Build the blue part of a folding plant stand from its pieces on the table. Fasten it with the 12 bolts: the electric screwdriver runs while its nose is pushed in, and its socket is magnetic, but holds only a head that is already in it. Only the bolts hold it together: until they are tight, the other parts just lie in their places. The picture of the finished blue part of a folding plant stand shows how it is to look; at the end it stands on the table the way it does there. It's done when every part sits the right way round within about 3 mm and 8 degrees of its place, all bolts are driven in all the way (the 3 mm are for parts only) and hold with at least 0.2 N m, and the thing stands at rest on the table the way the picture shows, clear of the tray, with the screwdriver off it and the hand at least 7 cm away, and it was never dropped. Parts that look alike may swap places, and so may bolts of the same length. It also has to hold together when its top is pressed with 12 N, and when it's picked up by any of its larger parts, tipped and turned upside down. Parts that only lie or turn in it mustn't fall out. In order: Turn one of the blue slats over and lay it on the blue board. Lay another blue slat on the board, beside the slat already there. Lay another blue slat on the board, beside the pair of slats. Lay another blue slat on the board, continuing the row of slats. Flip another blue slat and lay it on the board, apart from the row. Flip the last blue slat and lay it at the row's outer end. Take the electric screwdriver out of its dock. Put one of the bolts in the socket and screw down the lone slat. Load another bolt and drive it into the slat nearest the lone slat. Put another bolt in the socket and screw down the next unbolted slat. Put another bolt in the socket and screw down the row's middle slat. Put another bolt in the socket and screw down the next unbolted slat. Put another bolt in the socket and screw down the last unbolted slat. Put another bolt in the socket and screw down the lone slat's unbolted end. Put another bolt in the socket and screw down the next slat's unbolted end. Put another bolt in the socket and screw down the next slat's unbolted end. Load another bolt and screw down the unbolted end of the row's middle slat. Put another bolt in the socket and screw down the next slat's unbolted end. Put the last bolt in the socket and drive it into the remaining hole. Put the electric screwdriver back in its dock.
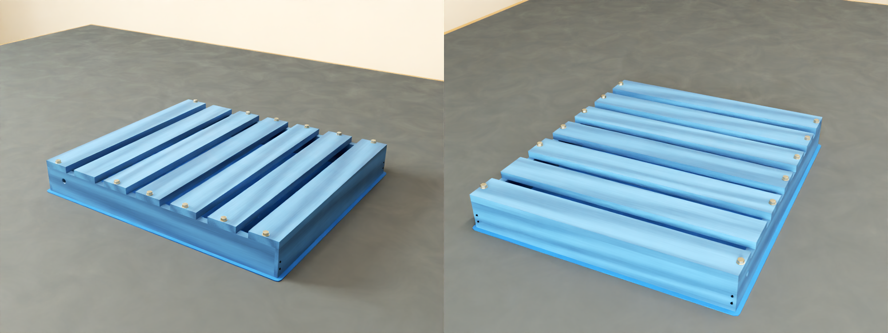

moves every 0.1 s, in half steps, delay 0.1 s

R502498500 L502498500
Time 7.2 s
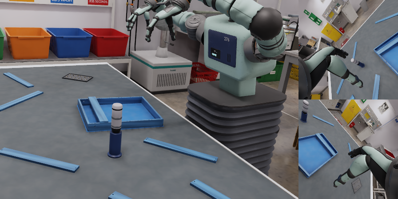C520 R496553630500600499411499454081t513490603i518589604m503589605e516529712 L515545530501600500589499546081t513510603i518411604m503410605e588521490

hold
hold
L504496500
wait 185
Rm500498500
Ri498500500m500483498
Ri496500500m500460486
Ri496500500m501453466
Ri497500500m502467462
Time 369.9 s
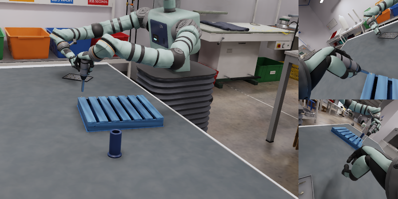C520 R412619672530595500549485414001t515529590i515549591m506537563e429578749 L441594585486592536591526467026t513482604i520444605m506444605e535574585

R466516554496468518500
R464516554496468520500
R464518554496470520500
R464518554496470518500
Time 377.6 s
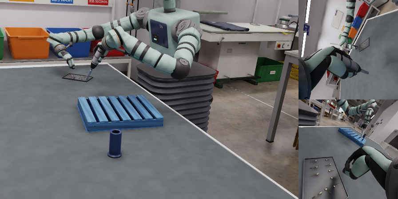C520 R407623691537593498542481411000t515534590i516543591m506537557e430582764 L450590621459591512543531415026t513482604i520444605m505444605e543582585

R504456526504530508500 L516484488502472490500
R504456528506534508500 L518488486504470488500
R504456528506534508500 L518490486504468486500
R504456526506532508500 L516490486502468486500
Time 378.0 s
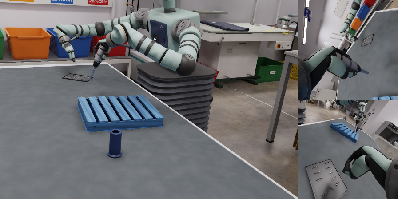C520 R407614696530595495521488403000t515534590i516543591m506537557e431578780 L453588617466594506563528428026t513482604i520444605m505444605e549577583

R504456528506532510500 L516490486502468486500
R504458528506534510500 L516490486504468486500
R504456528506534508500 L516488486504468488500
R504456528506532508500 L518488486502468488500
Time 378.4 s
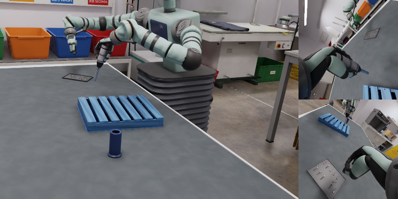C520 R407605702520598493496493400000t515534590i516543591m506537557e434569792 L456586614475597501582521447026t512482604i520444605m505444605e553569581

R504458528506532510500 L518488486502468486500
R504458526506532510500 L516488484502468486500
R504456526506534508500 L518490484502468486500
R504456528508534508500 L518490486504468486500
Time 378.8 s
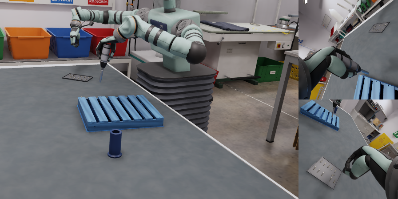C520 R408596708511599493471497404000t515534590i516543591m506537557e437559800 L460585610486599498594513469026t512482604i520444605m505444605e556562579

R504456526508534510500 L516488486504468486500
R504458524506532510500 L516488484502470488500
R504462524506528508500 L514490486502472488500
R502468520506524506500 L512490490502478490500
